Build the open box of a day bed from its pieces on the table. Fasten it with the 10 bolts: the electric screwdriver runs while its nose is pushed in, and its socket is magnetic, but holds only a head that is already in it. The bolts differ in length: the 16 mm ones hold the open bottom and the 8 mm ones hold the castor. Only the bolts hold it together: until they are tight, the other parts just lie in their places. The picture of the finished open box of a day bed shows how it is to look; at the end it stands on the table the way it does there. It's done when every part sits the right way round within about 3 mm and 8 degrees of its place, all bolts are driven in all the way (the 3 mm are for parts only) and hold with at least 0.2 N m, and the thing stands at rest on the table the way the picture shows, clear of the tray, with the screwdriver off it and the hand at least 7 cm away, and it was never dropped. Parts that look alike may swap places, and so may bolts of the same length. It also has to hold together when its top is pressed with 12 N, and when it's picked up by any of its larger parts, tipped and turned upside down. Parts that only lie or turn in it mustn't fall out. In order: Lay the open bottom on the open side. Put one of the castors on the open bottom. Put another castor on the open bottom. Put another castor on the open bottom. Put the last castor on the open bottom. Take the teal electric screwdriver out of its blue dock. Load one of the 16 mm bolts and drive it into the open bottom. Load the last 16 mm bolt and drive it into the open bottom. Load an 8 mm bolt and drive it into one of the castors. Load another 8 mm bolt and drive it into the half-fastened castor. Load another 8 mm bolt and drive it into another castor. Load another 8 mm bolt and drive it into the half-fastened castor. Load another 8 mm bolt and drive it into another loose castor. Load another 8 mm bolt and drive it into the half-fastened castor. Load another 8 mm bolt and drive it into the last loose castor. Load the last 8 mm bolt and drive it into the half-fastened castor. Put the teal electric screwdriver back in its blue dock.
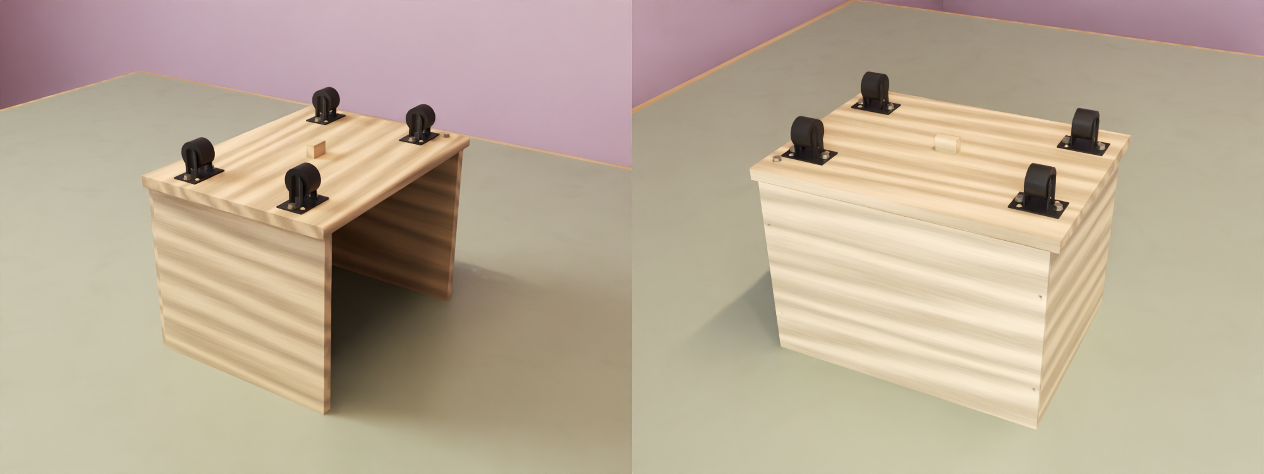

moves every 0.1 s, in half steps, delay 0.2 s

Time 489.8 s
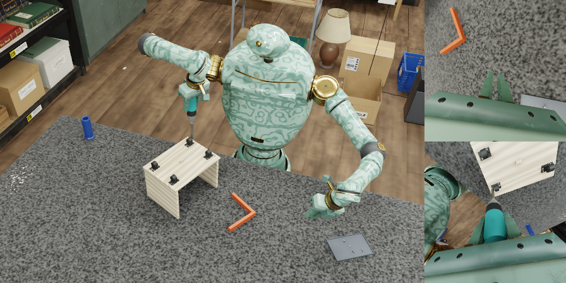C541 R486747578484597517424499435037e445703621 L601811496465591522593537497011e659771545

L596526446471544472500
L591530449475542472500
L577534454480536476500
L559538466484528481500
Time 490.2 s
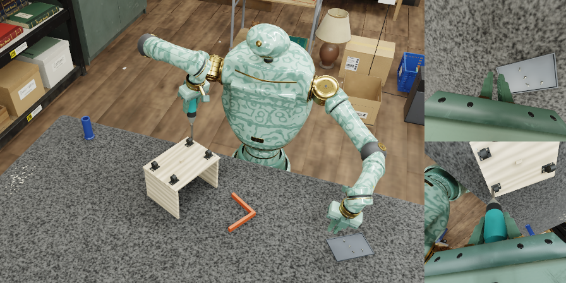C541 R486747578484597517424499435037e445704621 L621817485487599508591515461011e659772545

L537538480489518487500
L520534490493508493500
L508526496
L501516498
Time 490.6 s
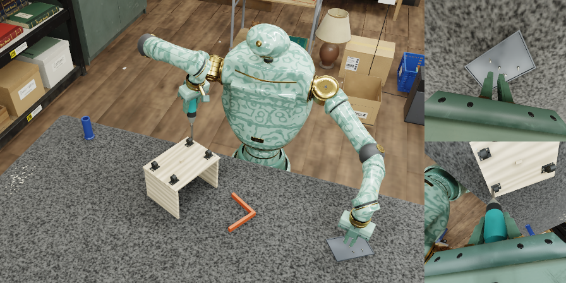C541 R486747578484597517424499435037e445704621 L632825479499600501583501445011e658775546

hold
L499502502
hold
hold
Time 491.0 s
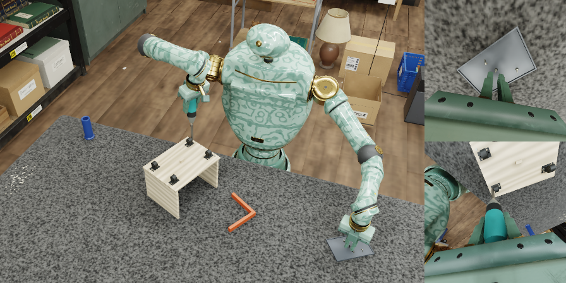C541 R486747578484597517424499435037e445704621 L633828478500600500583500444011e658776546

hold
hold
hold
hold
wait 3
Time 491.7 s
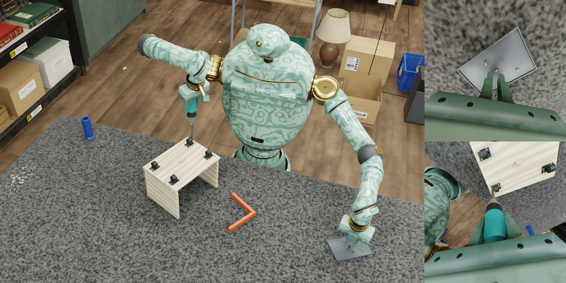C541 R486747578484597517424499435037e445704621 L633828478500600500583500445011e658776546

hold
hold
hold
hold
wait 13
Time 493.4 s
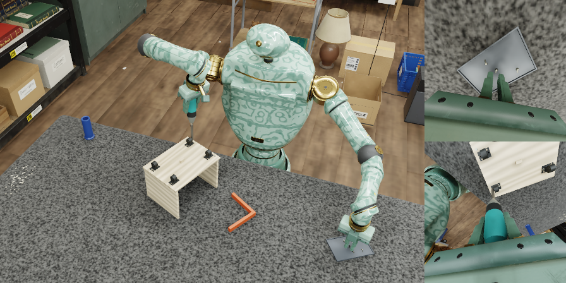C541 R486747578484597517424499435037e445704621 L633828478500600500583500445011e658776546

hold
hold
hold
hold
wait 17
